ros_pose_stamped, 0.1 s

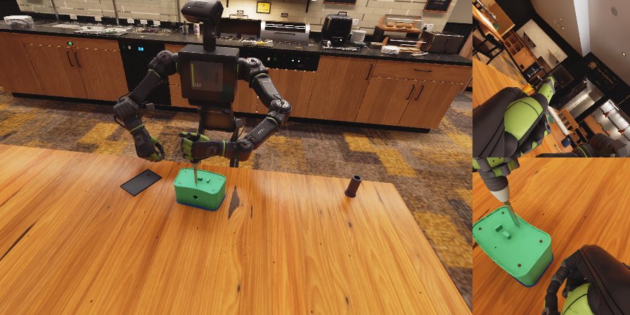R 538 -78 148, -41 47 -78, 91 28 -31, 0, tips 17 39 106, 19 50 107, 7 44 69, -10 41 62, -22 40 56. L 598 23 290, -36 -93 8, -93 35 -14, 0, tips 56 -100 78, 22 -39 74, 5 -35 73, -11 -34 72, -29 -46 78. Base. Camera 1303 288 748, -80 -8 -59, -13 99 5
right_pose: {position: {x: 0.5383, y: -0.0784, z: 0.1482}, orientation: {x: -0.598, y: -0.731, z: -0.053, w: 0.325}}
right_gripper: {position: 0.0000}
right_thumb: {thumb_x: 0.0174, thumb_y: 0.0394, thumb_z: 0.1061}
right_index: {index_x: 0.0194, index_y: 0.0500, index_z: 0.1072}
right_middle: {middle_x: 0.0068, middle_y: 0.0436, middle_z: 0.0694}
right_ring: {ring_x: -0.0098, ring_y: 0.0405, ring_z: 0.0621}
right_little: {little_x: -0.0215, little_y: 0.0401, little_z: 0.0558}
left_pose: {position: {x: 0.5985, y: 0.0233, z: 0.2900}, orientation: {x: 0.342, y: -0.584, z: 0.455, w: 0.578}}
left_gripper: {position: 0.0000}
left_thumb: {thumb_x: 0.0556, thumb_y: -0.0997, thumb_z: 0.0782}
left_index: {index_x: 0.0217, index_y: -0.0389, index_z: 0.0743}
left_middle: {middle_x: 0.0051, middle_y: -0.0352, middle_z: 0.0726}
left_ring: {ring_x: -0.0109, ring_y: -0.0337, ring_z: 0.0718}
left_little: {little_x: -0.0286, little_y: -0.0462, little_z: 0.0776}
base: {forward: 0.0000, left: 0.0000, turn_left: 0.000}

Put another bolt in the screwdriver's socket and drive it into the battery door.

right_pose: {position: {x: 0.5381, y: -0.0785, z: 0.1483}, orientation: {x: -0.598, y: -0.731, z: -0.053, w: 0.324}}
right_thumb: {thumb_x: 0.0174, thumb_y: 0.0401, thumb_z: 0.1059}
right_index: {index_x: 0.0193, index_y: 0.0490, index_z: 0.1067}
right_middle: {middle_x: 0.0068, middle_y: 0.0437, middle_z: 0.0697}
right_ring: {ring_x: -0.0099, ring_y: 0.0410, ring_z: 0.0618}
right_little: {little_x: -0.0211, little_y: 0.0395, little_z: 0.0553}
left_pose: {position: {x: 0.5987, y: 0.0243, z: 0.2881}, orientation: {x: 0.343, y: -0.586, z: 0.454, w: 0.577}}
left_thumb: {thumb_x: 0.0555, thumb_y: -0.0998, thumb_z: 0.0783}
left_index: {index_x: 0.0218, index_y: -0.0405, index_z: 0.0710}
left_middle: {middle_x: 0.0052, middle_y: -0.0380, middle_z: 0.0674}
left_ring: {ring_x: -0.0110, ring_y: -0.0354, ring_z: 0.0677}
left_little: {little_x: -0.0287, little_y: -0.0459, little_z: 0.0762}
base: {forward: 0.0000, left: 0.0002, turn_left: 0.000}
